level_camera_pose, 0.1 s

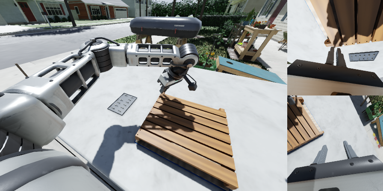R 428 84 197, 3 79 61, 66 -48 58, 52. L 99 299 398, -21 92 34, -84 1 -55, 8. Base. Head 28 40. Camera 385, 0 64 77, 100 0 0
R607521299503579561566452558052 L525575349479592534416501445008 B500500500 E500500

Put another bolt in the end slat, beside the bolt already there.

L519573350487595528418505443011 E499500
